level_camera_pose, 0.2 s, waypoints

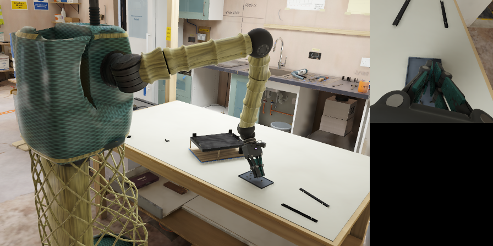R 390 752 1411, 26 80 -53, -90 1 -43, 6. Base. Camera 800, 1 34 94, 100 -4 0
R598688603526580447410501457006 B500500500

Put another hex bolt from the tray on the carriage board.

R594685609523584450409500458006
